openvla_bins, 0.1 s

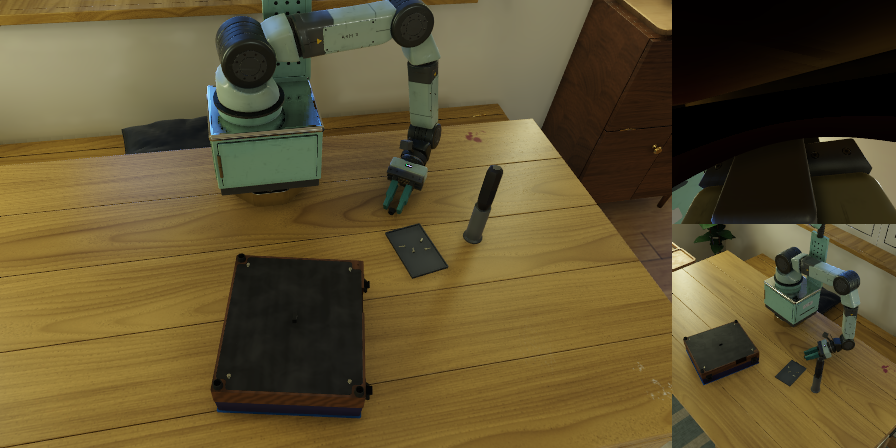R 147 -47 1358, -40 87 -28, 91 34 -25, 26. Camera 973, 5 -68 -73

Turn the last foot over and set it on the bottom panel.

128 128 127 138 132 125 69
